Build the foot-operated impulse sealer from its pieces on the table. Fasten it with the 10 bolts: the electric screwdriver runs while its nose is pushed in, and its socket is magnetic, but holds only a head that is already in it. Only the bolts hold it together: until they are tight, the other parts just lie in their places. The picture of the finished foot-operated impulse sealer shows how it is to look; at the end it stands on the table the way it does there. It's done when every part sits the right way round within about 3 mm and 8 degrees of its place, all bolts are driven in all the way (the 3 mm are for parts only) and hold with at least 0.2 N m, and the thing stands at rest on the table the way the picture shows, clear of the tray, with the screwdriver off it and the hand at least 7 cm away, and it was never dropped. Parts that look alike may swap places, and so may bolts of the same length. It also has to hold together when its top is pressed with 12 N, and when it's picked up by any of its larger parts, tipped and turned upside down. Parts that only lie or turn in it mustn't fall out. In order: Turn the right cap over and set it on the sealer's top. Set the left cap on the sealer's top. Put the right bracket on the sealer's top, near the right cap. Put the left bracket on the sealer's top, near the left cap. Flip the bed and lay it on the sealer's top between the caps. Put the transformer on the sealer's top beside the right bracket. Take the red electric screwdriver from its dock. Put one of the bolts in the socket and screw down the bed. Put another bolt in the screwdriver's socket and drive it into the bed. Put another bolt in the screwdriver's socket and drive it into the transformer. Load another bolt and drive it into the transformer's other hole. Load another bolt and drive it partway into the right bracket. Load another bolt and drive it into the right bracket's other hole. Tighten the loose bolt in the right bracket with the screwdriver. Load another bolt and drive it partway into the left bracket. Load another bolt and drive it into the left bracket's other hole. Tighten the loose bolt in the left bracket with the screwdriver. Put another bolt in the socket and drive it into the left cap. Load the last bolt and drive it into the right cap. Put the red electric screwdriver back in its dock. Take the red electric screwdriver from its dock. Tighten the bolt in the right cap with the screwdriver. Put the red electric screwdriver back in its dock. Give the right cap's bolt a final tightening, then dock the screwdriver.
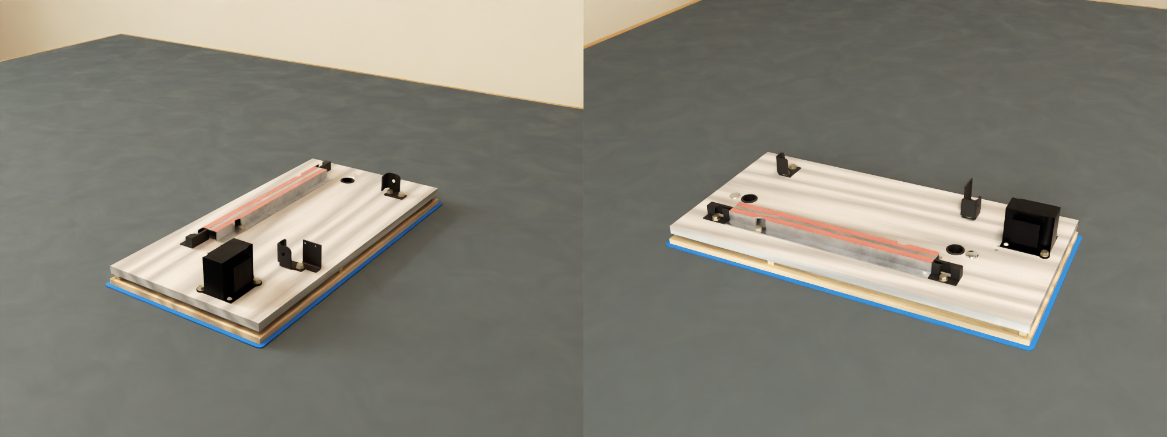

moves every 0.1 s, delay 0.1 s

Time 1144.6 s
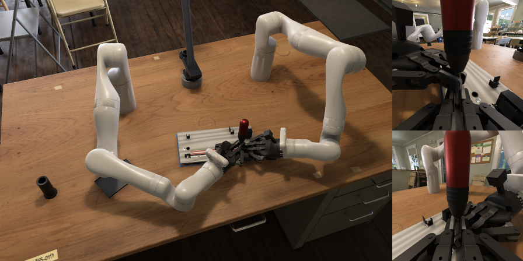C551 R543758446565508575576497435010e419745417 L541769449405522520521500598009e624680474

R501500499499492500500 L501500500500492499500
R501500499499493500500 L501500500500494500500
L501500500500497500500
hold
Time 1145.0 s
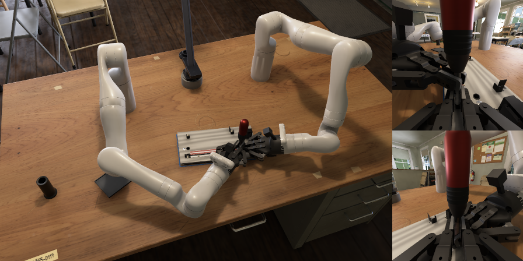C551 R543758446556508583583497444009e429742416 L541769449403522508509500600009e629677477

hold
R501500499500500500500
hold
hold
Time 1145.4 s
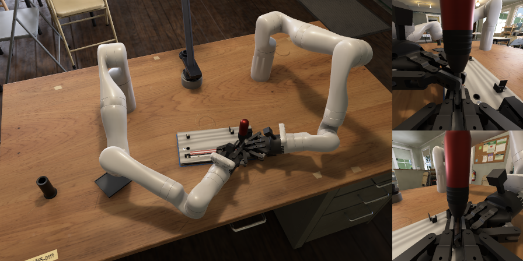C551 R543758446555508583583497445009e430742416 L541769449403522508508500600009e629677477

hold
hold
hold
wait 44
R501500500500502500500
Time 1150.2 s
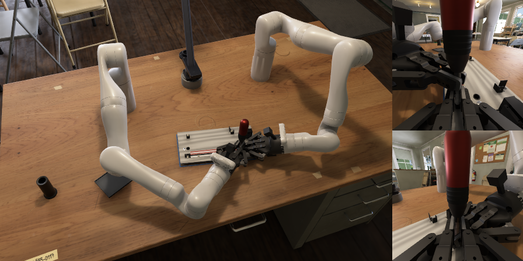C551 R543758446555508583584497445009e430742416 L541769449403522508508500600009e629677477

R501500500500503500500
R501500500500505500500
R501500500500507500500
R501500500500508499500
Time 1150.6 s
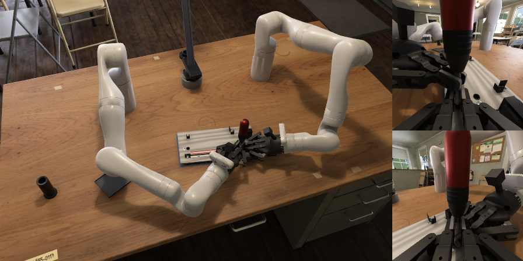C551 R543758446559508580581498441009e427742416 L541769449403522508508500600009e629677477

R500500500500508499500
R500500500500509500500
R500501500500510500500
R500500500500510499500
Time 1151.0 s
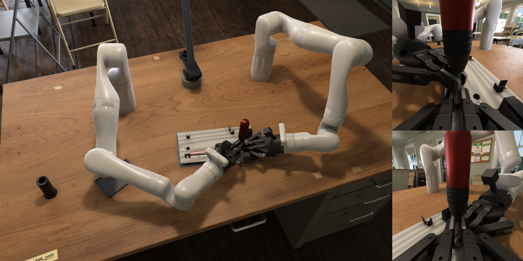C551 R543758446569509572572498431010e416745417 L541769449403523508508500600009e629676477

R500500500500509499500
R500500500500509499500e478503504
R500500500500510500500
R500501500500510500500
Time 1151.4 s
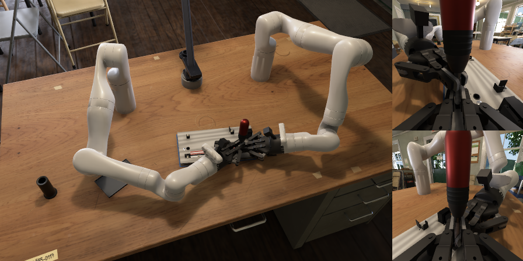C551 R543758446578508562562497421010e406747419 L541769449403523508508500600010e629676477

R500501500500509500500e481502504
R500501500500509499500
R499501500500509499500
R499500500500508500500
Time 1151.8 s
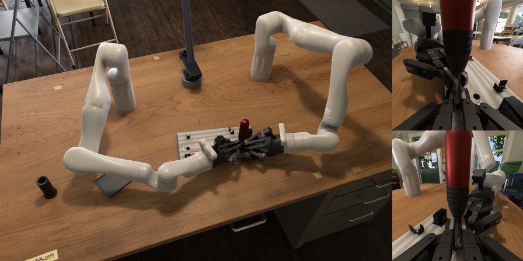C551 R543758446586508550550498413009e397748421 L541769449403523508508501600009e629676477

R499500500500507500500
R499500500500505500500
hold
hold
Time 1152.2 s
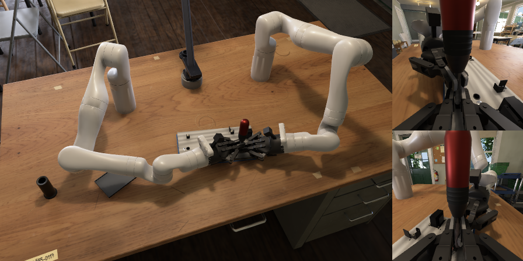C551 R543758446591508541542498409010e392748423 L541769449403523508508500600009e629676477

hold
hold
hold
hold
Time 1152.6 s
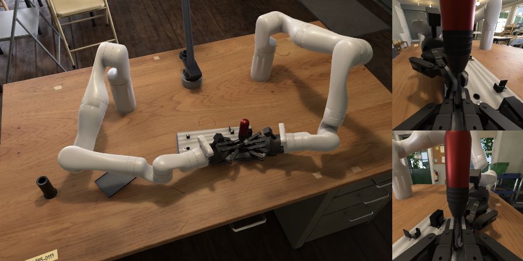C551 R543758446591508541542498409010e392748423 L541769449403523508508500600009e629676477

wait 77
L501500500500500500514
L501500500500500500510
hold
hold
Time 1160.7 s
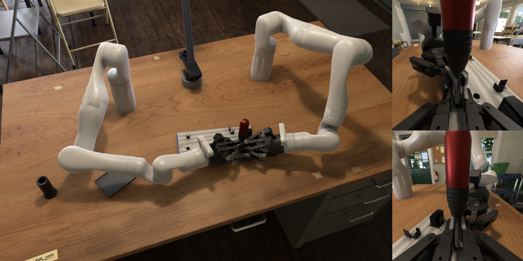C551 R543758446591508541542498409010e392749423 L541769449403523508508500600025e629676477

hold
hold
hold
L500500500500500500506
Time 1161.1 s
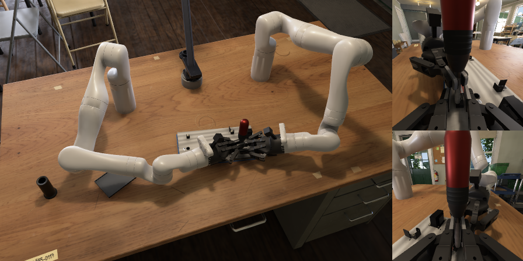C551 R543758446591508541542498409010e392749423 L541769449403523508508500600023e629676477

hold
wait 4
L500500500500501501500
L501500500500503501500
L501500500500506501500
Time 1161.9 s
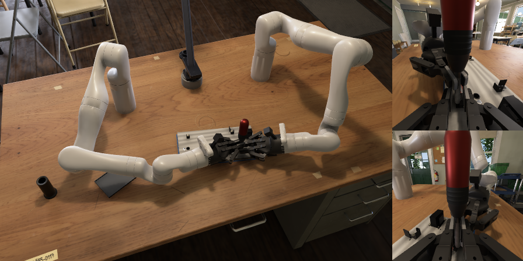C551 R543758446591508541542497409010e392749423 L541769449403523508509501600020e629677477

L501500499500509501500
L500501499501513501500
L500501499501516501500
L500500499500518500500
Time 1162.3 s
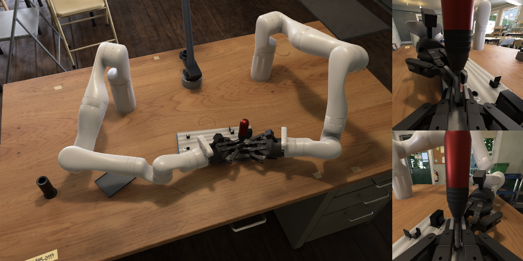C551 R543758446591508541542497409010e392749423 L542769449404521521521500598020e625681474

L500502500500519500500
L498501499500518500500
L498501500500516500500
L498500499500513501500
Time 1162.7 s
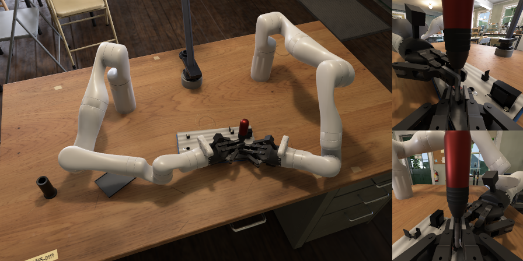C551 R543758446591508541542497409010e392749423 L543769449413521545546500589020e615692467

L499500500500510501500
L499500501500507500500
L499499500500503500500
hold
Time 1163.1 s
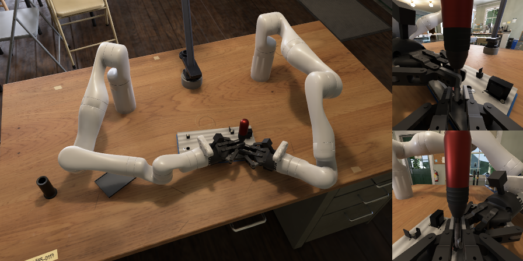C551 R543758446591508541542497409010e392749423 L544769449421521557559500581020e608700464

hold
L500500500
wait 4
L500500500500500500480
hold
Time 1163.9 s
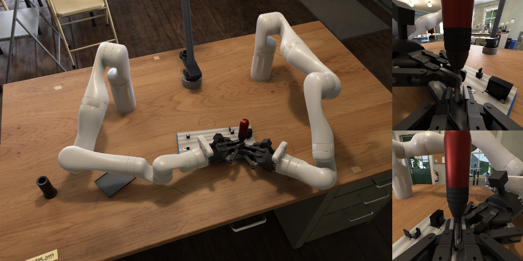C551 R543758446591508541542497409010e392749423 L543769449421521558559500581020e607700464

hold
hold
hold
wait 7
R499500500500500500514
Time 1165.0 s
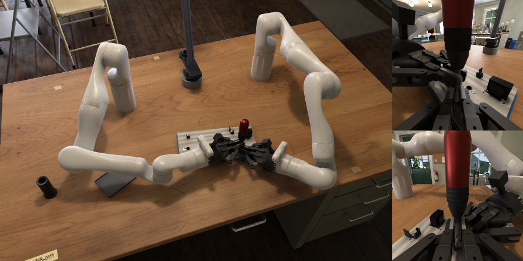C551 R543758446591508541542497409010e392749423 L543769449421521558559500581009e607700464

R499500500500500500508
hold
hold
hold
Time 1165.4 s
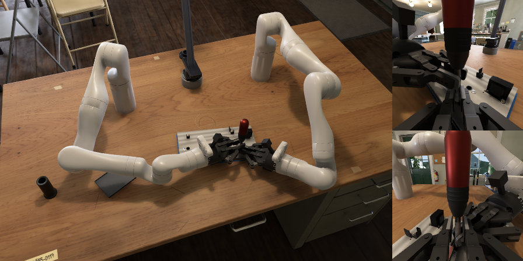C551 R542758446591508541542497409018e392749423 L543769449421521558559500581009e607700464

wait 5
R500501500
hold
R499502500
R499502499500501499500
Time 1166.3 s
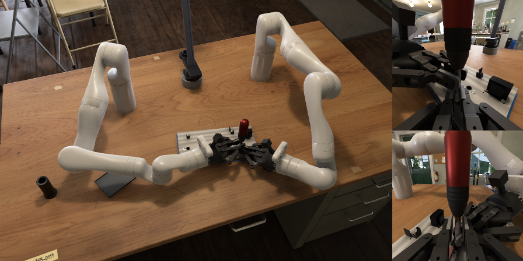C551 R542759446591508542542497409018e392749423 L543769449421521558559500581009e607700464

R499503499
R499503500
hold
R500502500
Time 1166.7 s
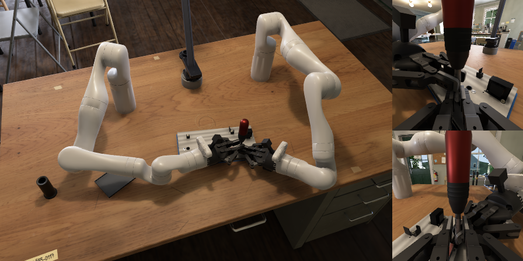C551 R542760446591507541541497409018e391751424 L543769449421521558559500581009e607700464

R500502500501499499500
hold
R501501500500500500500
hold
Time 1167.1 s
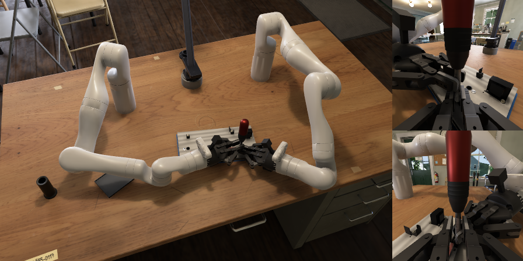C551 R542760446591506541542497409018e391752425 L543769449421521558559500581009e607701464

hold
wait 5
R500501499500500501482
hold
hold
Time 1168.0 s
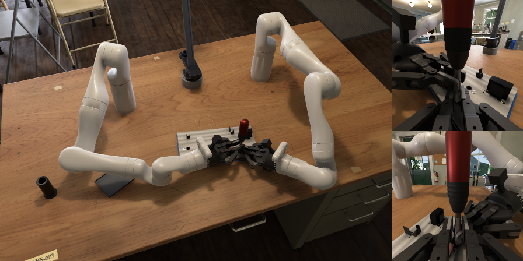C551 R542760446591506541541497409017e391752425 L543769449421521558559500581009e607701464

hold
R500501500
hold
hold
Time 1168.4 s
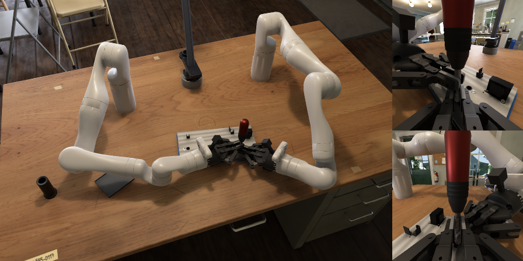C551 R542760446591506541541497409010e391751424 L543769449421521558559500581009e607700464

hold
hold
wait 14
R500501500500498500500 L501500501500498500500
R500501499500495500500 L501500501500496500500
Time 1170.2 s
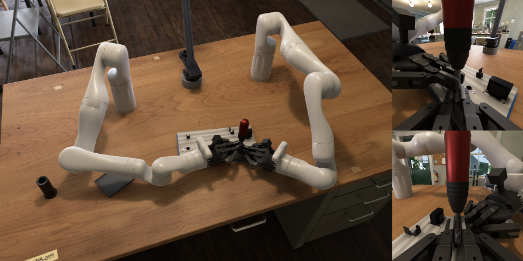C551 R542760446591506541541497409010e391752425 L543769449421521558559500581009e607700464

R500501499500494500500 L501500501500494500500
R500502499500494500500 L500500501500494500500e508487504
R500502500500492500500 L500501501501492500500
R500502499499491501500 L500501501500491500500
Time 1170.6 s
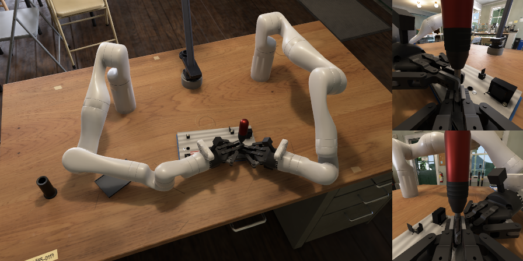C551 R542760446587506549549497413010e395752423 L543769449417521551552500585009e611696465

R501502500499491501500 L500501501500491500500
R501502499500491501500 L500501501500492500500
R501502499500491500500 L500501501500492500500
R500502499499491500500 L501501500500491499500
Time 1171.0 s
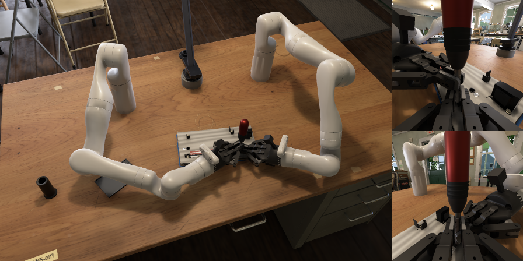C551 R542760446580506560560498420009e403749420 L543769449410521539540501592009e618689468

R500502499499491500500 L501501501500491499500
R501502499499491501500 L501500501500491500500
R501502499500491501500 L501500501501491500500
R501502499499491500500 L501500501501491500500
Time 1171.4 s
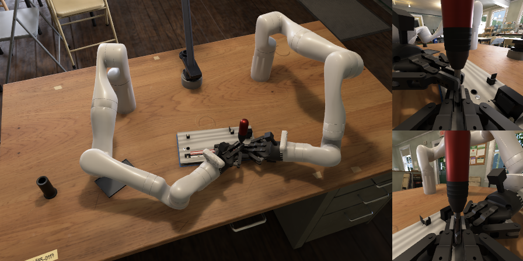C551 R542760446570506571571497430009e413746418 L542769449406521526527501596010e623684472

R501502499499491500500 L501500501500491500500
R501501500499492501500 L501500501500492500500
R501502500499492501500 L501500501500493499500e506491506
R501502500499494500500 L501500501501494499500
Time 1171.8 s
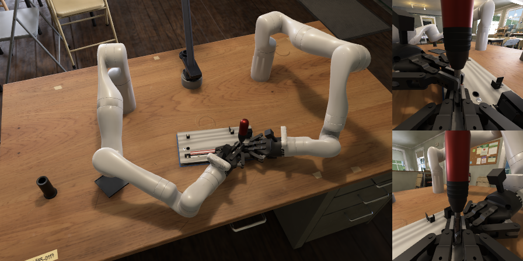C551 R542760446560506580580497440010e425743416 L542769449403520513513501599009e629680476

R501501500500497500500
R500501500500499500500
L501500501500500500500
hold
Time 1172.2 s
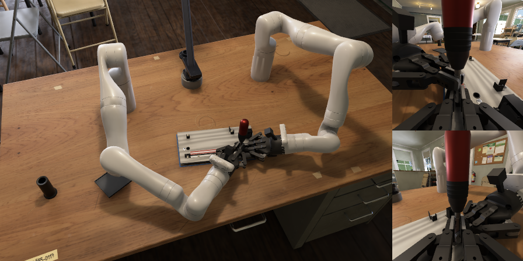C551 R542760446555506583583497445009e430742416 L542769449403521507508500600009e630678477

hold
hold
hold
hold
